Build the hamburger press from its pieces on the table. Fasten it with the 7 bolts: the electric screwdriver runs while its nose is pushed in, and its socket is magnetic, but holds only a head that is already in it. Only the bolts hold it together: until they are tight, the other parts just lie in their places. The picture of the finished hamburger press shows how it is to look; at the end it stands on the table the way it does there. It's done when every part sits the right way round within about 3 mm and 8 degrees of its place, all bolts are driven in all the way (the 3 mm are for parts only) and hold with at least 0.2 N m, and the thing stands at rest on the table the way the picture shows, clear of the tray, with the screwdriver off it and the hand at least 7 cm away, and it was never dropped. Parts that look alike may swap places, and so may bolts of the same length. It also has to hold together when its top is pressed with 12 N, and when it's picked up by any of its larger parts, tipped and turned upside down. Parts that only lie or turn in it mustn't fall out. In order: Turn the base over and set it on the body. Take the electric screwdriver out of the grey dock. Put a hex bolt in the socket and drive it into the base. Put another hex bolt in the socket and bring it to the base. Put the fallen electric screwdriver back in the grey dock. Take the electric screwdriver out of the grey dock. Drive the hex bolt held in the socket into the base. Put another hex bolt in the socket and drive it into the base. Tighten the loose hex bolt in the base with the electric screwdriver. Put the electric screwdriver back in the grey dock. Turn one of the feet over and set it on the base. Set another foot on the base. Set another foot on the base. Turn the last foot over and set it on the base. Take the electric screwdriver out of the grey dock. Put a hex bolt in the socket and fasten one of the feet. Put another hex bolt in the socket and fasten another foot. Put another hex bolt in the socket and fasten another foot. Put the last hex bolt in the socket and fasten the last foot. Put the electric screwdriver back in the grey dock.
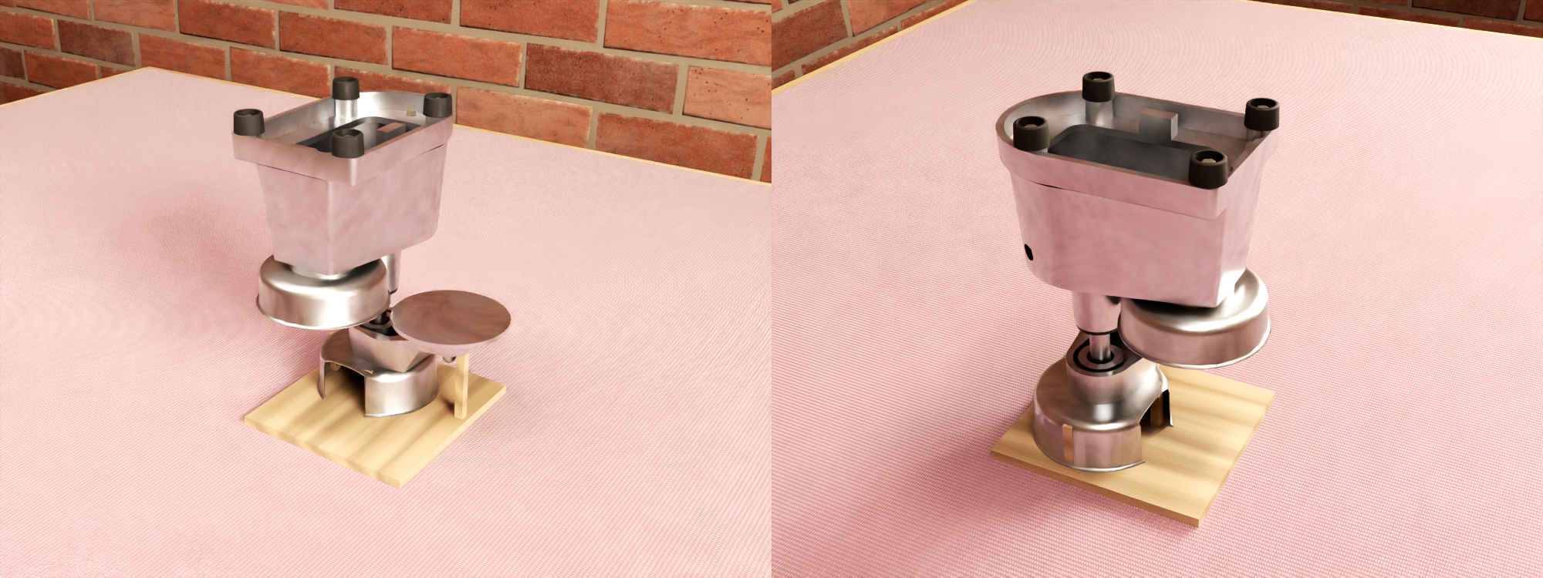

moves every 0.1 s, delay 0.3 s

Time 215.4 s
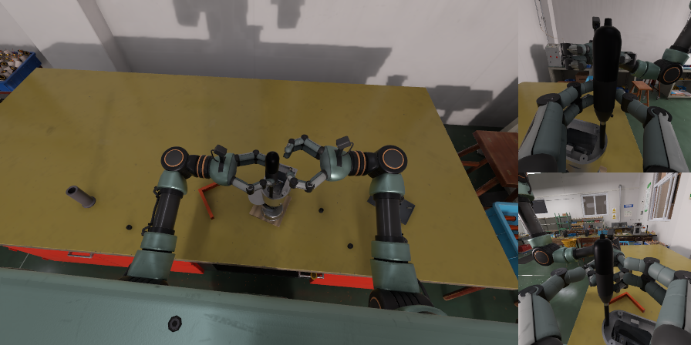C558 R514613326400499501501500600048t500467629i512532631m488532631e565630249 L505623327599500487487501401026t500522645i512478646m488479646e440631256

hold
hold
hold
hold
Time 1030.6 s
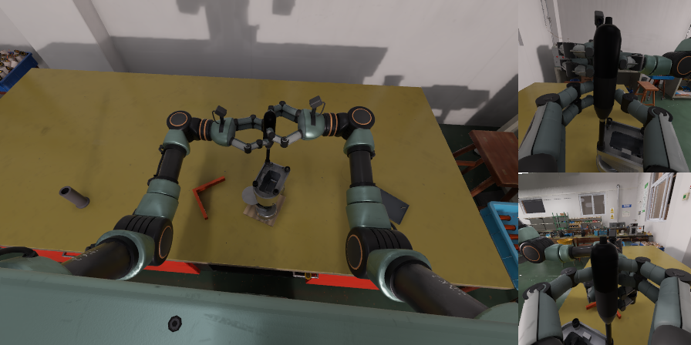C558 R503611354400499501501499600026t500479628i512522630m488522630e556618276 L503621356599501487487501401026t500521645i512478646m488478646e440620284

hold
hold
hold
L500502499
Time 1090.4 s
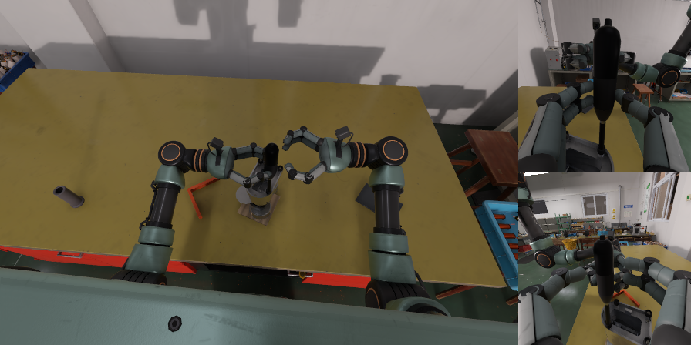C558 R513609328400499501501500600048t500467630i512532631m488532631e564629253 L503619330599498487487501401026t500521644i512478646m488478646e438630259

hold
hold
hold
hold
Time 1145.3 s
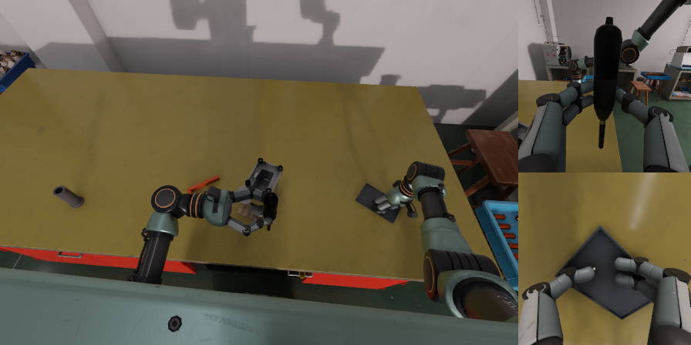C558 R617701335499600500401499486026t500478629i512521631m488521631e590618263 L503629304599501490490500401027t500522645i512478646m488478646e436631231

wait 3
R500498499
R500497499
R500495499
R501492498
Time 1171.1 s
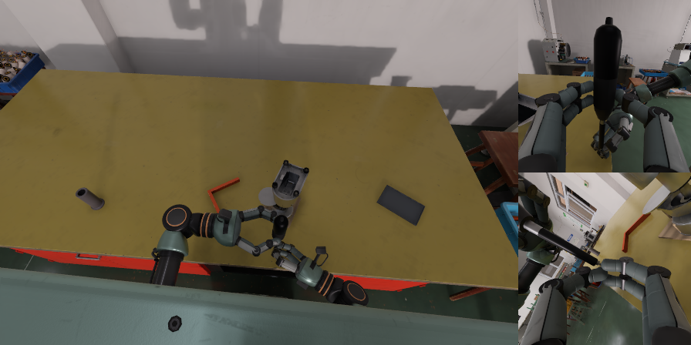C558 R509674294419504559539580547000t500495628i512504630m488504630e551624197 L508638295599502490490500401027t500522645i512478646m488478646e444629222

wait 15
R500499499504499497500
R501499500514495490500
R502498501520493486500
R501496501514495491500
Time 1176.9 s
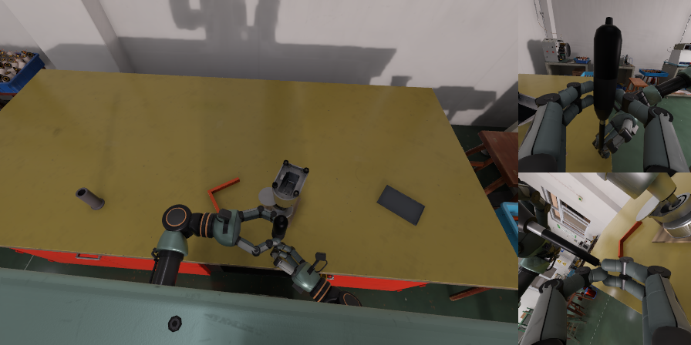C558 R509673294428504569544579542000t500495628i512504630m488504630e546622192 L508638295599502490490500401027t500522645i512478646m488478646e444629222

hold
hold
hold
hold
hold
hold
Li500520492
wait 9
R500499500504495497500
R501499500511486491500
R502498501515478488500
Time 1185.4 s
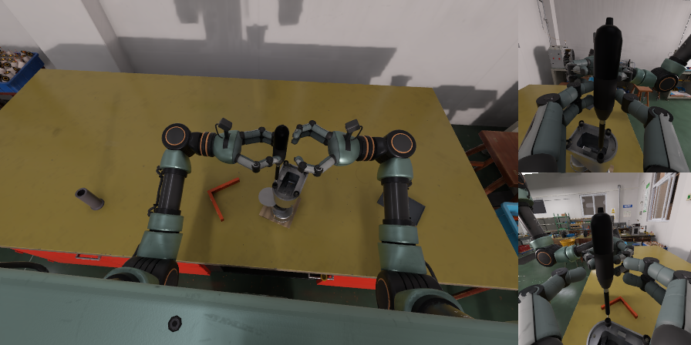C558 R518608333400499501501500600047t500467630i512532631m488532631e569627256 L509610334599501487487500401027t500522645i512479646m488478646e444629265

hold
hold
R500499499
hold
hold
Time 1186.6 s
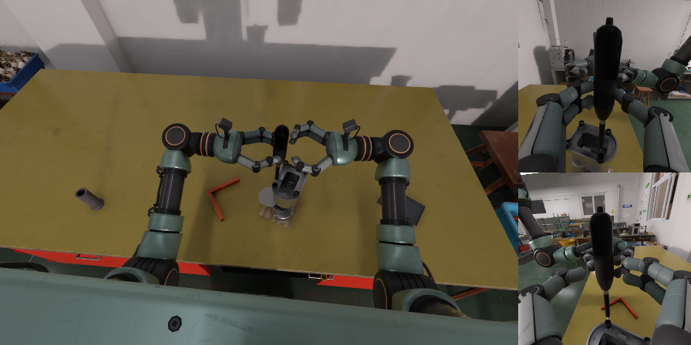C558 R517608333400499501501500600047t500467630i512532631m488532631e568627256 L509610334599501487487500401027t500522645i512479646m488478646e444629265

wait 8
L499500498
L499502498
L499505498
L499507499
L499507498
L499507498
L499505498
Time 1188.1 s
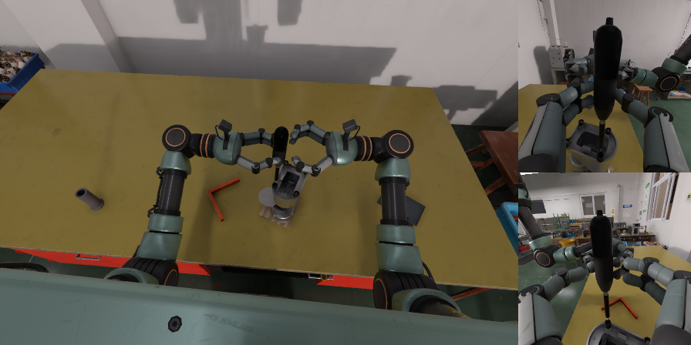C558 R517608333400499501501500600047t500467630i512532631m488532631e568627256 L508612334599501487487500401027t500522645i512479646m488478646e443629264

L499503499
hold
hold
hold
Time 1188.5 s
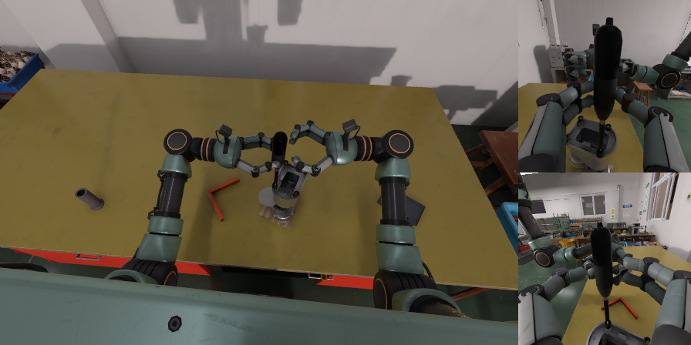C558 R517608333400499501501500600047t500467630i512532631m488532631e568627256 L508615334599501487487500401027t500522645i512479646m488478646e443629263

hold
hold
hold
hold
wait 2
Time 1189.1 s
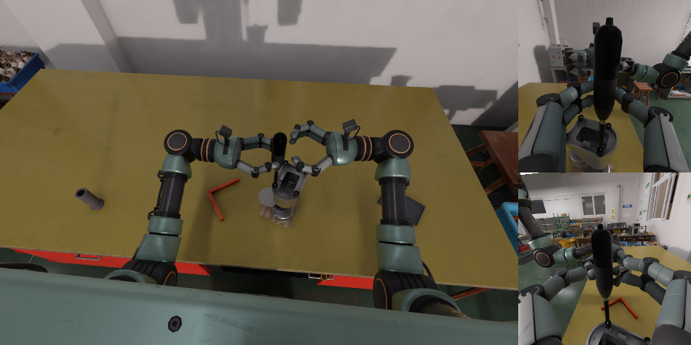C558 R517608333400499501501500600047t500467630i512532631m488532631e568627256 L508615334599501487487500401027t500522645i512479646m488478646e443629263

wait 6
L500500498
L500501499
L500501499
L499500499
hold
hold
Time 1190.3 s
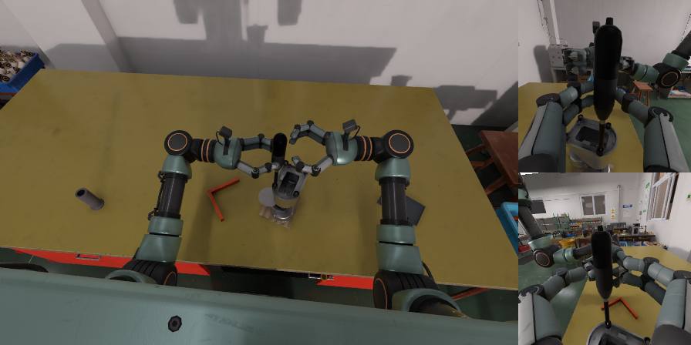C558 R517608333400499501501500600047t500467630i512532631m488532631e568627256 L508616334599501487487500401027t500522645i512479646m488478646e443629263

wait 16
L500500499
L500501499
L500502499
L500502499
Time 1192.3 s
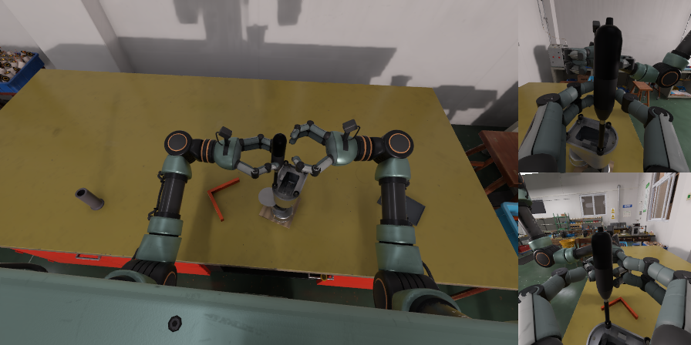C558 R517608333400499501501500600047t500467630i512532631m488532631e568627256 L508616334599501487487500401027t500522645i512479646m488478646e443629263

L500502499
hold
L500500498
hold
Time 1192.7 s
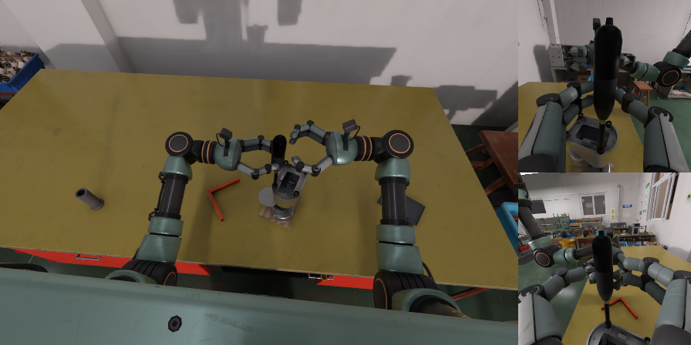C558 R517608333400499501501500600047t500467630i512532631m488532631e568627256 L508618334599501487487500401027t500522645i512479646m488478646e443629263

hold
hold
hold
hold
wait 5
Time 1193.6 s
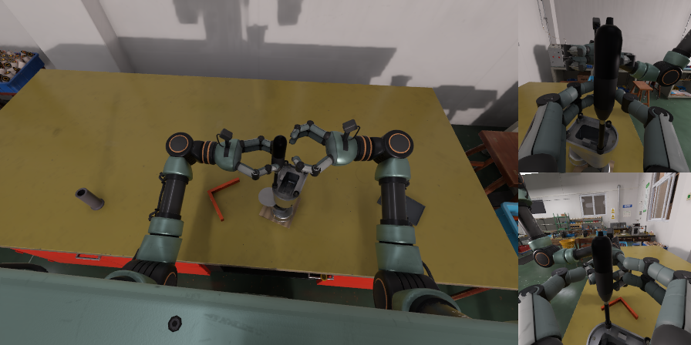C558 R517608333400499501501500600047t500467630i512532631m488532631e568627256 L508618334599501487487501401027t500522645i512479646m488478646e443629263

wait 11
L499499499
L499498499
L499496499
L500494499
hold
hold
hold
hold
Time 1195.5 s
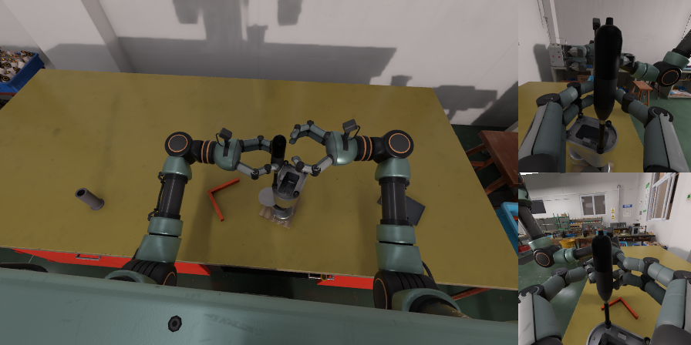C558 R517608333400499501501500600047t500467630i512532631m488532631e568627256 L508617334599501487487500401027t500522645i512479646m488478646e443629263

L500498499
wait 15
L501500499
L501501499
L500501499
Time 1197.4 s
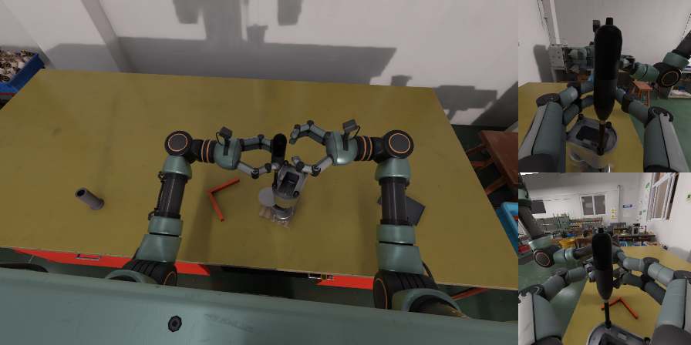C558 R517608333400499501501500600047t500467630i512532631m488532631e568627256 L508617334599501487487500401027t500522645i512479646m488478646e443629263

L499501499
L499501499
L500501498
hold
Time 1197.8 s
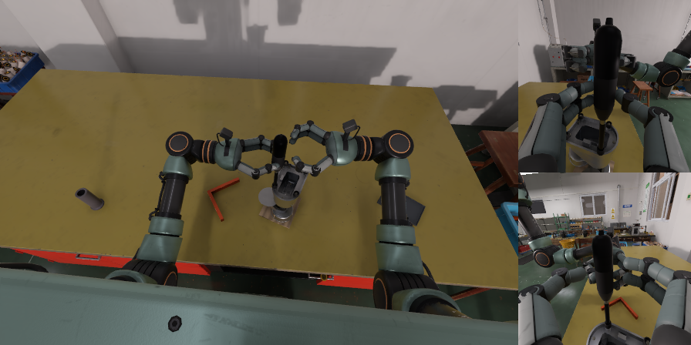C558 R517608333400499501501500600047t500467630i512532631m488532631e568627256 L508618334599501487487500401027t500522645i512479646m488478646e443629263

L500501499
hold
L499500499
hold
L500500499
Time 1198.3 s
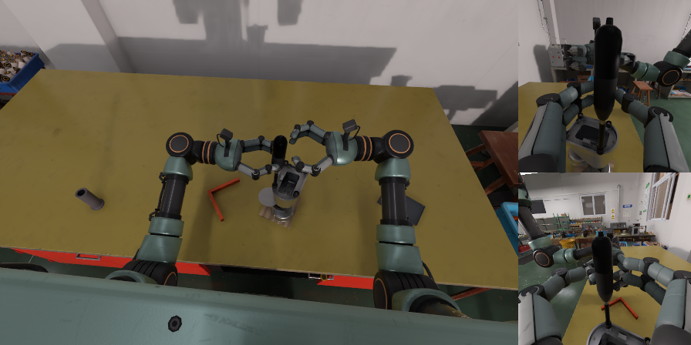C558 R517608333400499501501500600047t500467630i512532631m488532631e568627256 L508618334599501487487501401027t500522645i512479646m488478646e443629264

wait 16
L499499499
L499498498
L499496498
L500495499
L500495499
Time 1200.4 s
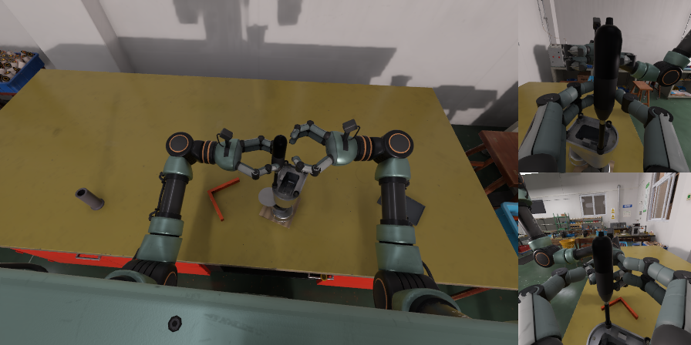C558 R517608333400499501501500600047t500467630i512532631m488532631e568627256 L508618334599501487487500401027t500522645i512479646m488478646e443629263

L500496499
hold
hold
hold
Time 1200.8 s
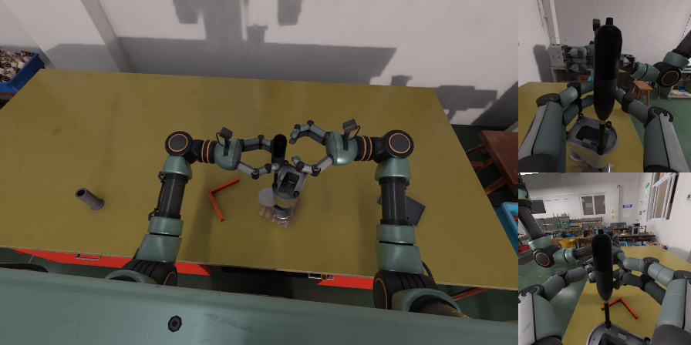C558 R517608333400499501501500600047t500467630i512532631m488532631e568627256 L508617334599501487487500401027t500522645i512479646m488478646e443629263

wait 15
L500500499
L500501499
L500502499
L500501498
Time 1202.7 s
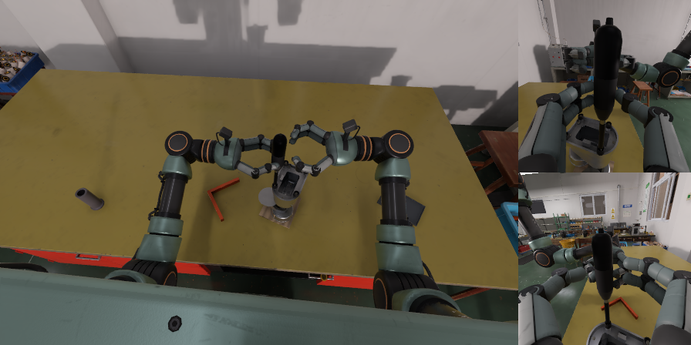C558 R517608333400499501501500600047t500467630i512532631m488532631e568627256 L508617334599501487487500401027t500522645i512479646m488478646e443629263

L500501498
hold
L500501499
hold
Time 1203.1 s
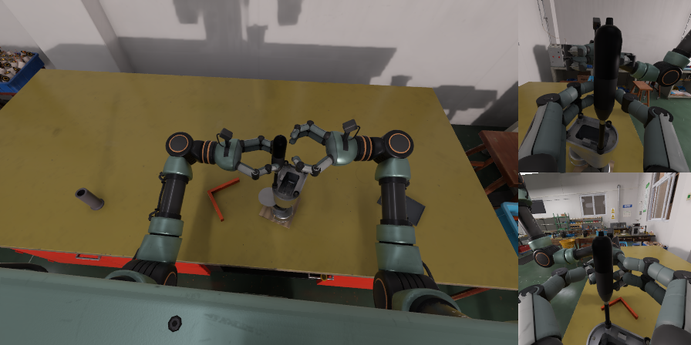C558 R517608333400499501501500600047t500467630i512532631m488532631e568627256 L508618334599501487487501401027t500522645i512479646m488478646e443629263

L500500499
hold
hold
hold
hold
L499500499
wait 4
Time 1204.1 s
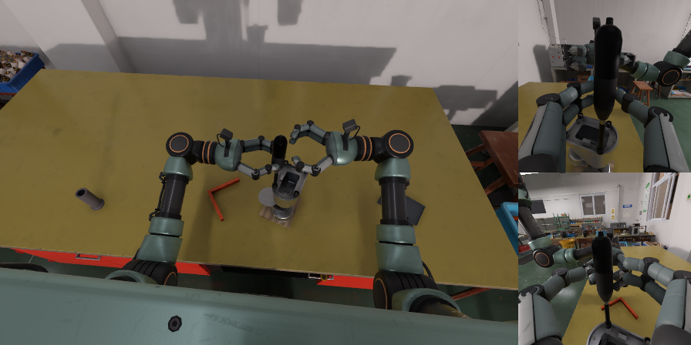C558 R517608333400499501501500600047t500467630i512532631m488532631e568627256 L508618334599501487487501401027t500522645i512479646m488478646e443629263

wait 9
L500499499
L500498499
L500497499
L500495499
L500494499
hold
hold
hold
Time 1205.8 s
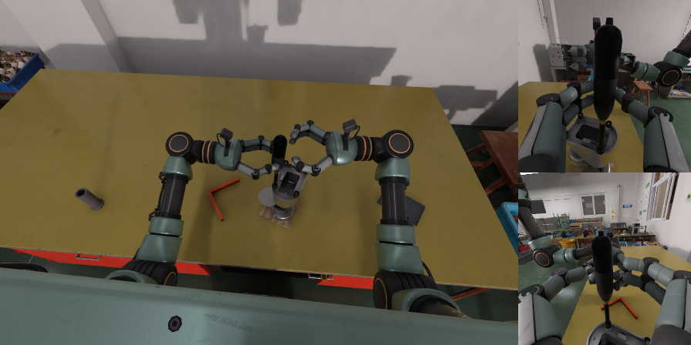C558 R517608333400499501501500600047t500467630i512532631m488532631e568627256 L508617334599501487487500401027t500522645i512479646m488478646e443629263

hold
hold
hold
hold
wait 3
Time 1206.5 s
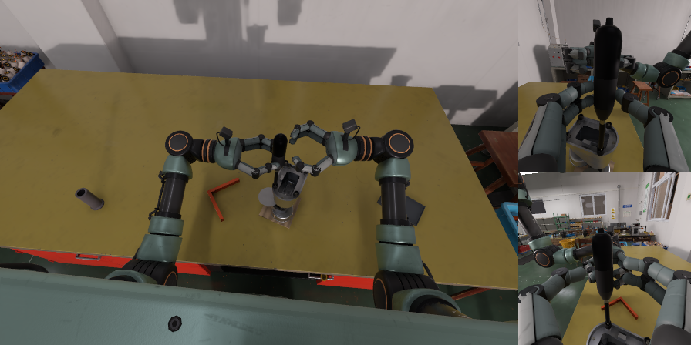C558 R517608333400499501501500600047t500467630i512532631m488532631e568627256 L508617334599501487487500401027t500522645i512479646m488478646e443629263

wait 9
L500500499
L500501499
L500502499
L500501499
L500501499
hold
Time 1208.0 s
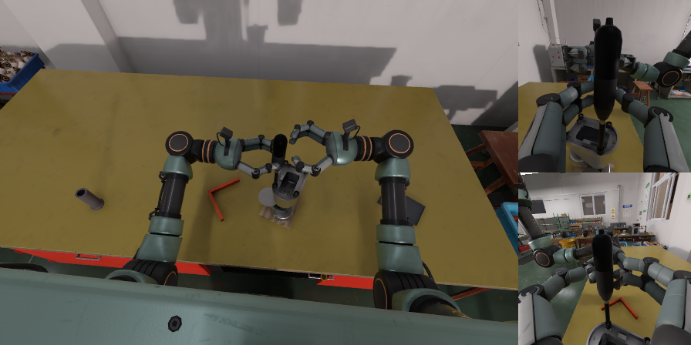C558 R517608333400499501501500600047t500467630i512532631m488532631e568627256 L508617334599501487487500401027t500522645i512479646m488478646e443629263

L499501498
hold
hold
hold
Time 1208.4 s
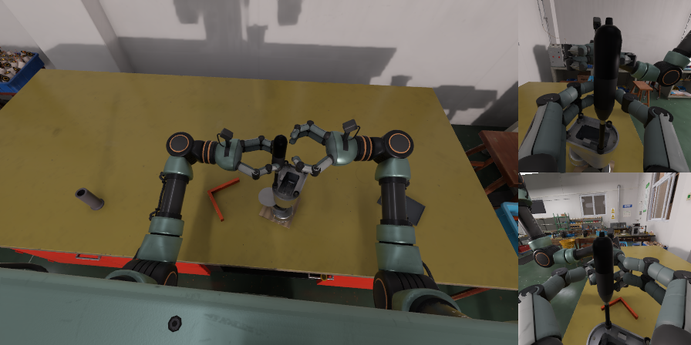C558 R517608333400499501501500600047t500467630i512532631m488532631e568627256 L508618334599501487487500401027t500522645i512479646m488478646e443629263

hold
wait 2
L500500499
hold
hold
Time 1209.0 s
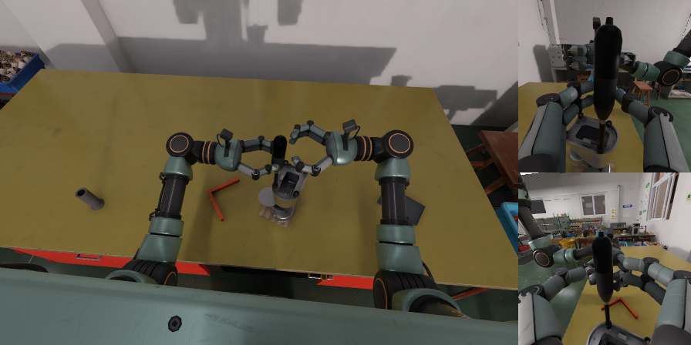C558 R517608333400499501501500600047t500467630i512532631m488532631e568627256 L508618334599501487487501401027t500522645i512479646m488478646e443629263

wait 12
L500501499
L500502499
L500503499
hold
hold
L499502499
L499503499
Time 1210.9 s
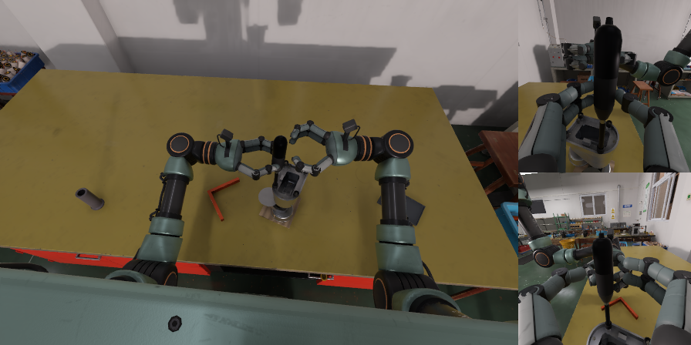C558 R517608333400499501501500600047t500467630i512532631m488532631e568627257 L508619334599501487487501401027t500522645i512479646m488478646e443629264

hold
L500503499
hold
hold
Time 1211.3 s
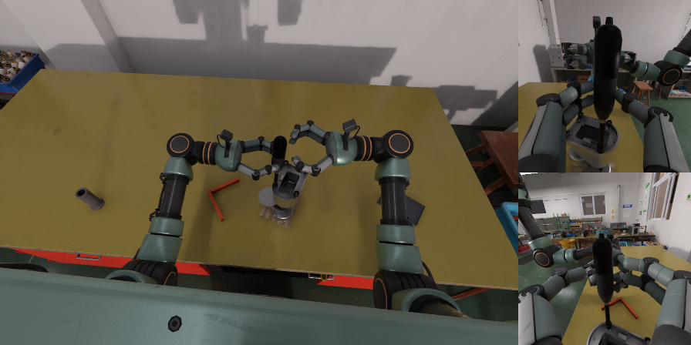C558 R517608333400499501501500600047t500467630i512532631m488532631e568627257 L508619334599501487487501401027t500522645i512479646m488478646e443629264

hold
L499503499
hold
hold
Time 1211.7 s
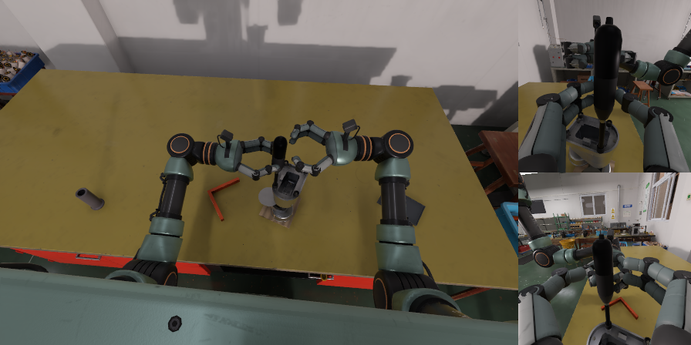C558 R517608333400499501501500600047t500467630i512532631m488532631e568627257 L508619334599501487487501401027t500522645i512479646m488478646e443629264

hold
hold
hold
hold
